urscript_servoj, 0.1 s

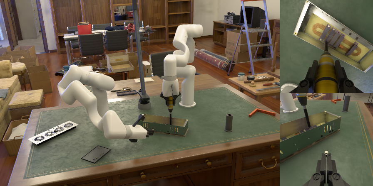R joints -47 61 57 113 26 53 -124, 511 -99 71, -27 91 -32, 96 28 -3, 2. L joints 30 -10 8 135 1 55 33, 378 79 187, 1 0 -100, -7 -100 0, 32. Camera 1867 -446 856, -91 20 -36, 23 97 -5
servoj([-0.8167, 1.0611, 0.9908, 1.9672, 0.4512, 0.9242, -2.1621]) # right
rq_move(250) # right
servoj([0.5196, -0.1694, 0.1462, 2.3481, 0.0257, 0.9562, 0.5781]) # left
rq_move(163) # left

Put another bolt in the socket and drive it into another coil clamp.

servoj([-0.8075, 1.0739, 1.0072, 1.9823, 0.4569, 0.8934, -2.1877]) # right
rq_move(254) # right
servoj([0.5192, -0.1607, 0.1471, 2.3494, 0.0226, 0.9582, 0.5806]) # left
rq_move(255) # left
